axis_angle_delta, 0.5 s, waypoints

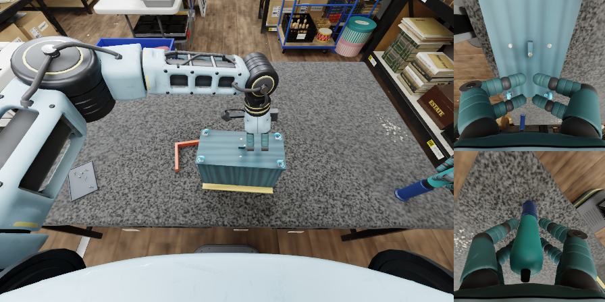R 343 -662 930, 0 -1 -100, -70 71 -1, 30, tips 19 -24 131, 19 22 130, -19 20 130, -19 -21 130. L 435 -92 991, -1 -14 -99, 100 -7 0, 8, tips 19 12 110, 19 -12 110, -19 -12 109, -19 12 109. Base. Head 0 58. Camera 121 -1 1436, 53 0 -85, 0 -100 0

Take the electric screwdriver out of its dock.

right position: 0.1 -0.1 -0.2; gripper: 3.7; thumb: 0.0 -0.2 0.0; index: 0.0 0.5 0.1; middle: 0.0 0.6 0.1; ring: 0.0 -0.5 0.1
left position: 0.1 -0.1 0.0; rotation: 0.85 0.52 -0.06 0.1; gripper: 0.8; thumb: 0.0 -0.1 0.0; index: 0.0 0.1 0.0; middle: 0.0 0.0 0.0; ring: 0.0 0.0 0.0
base: 0.0 0.0 0.0
head: -0.1 0.0
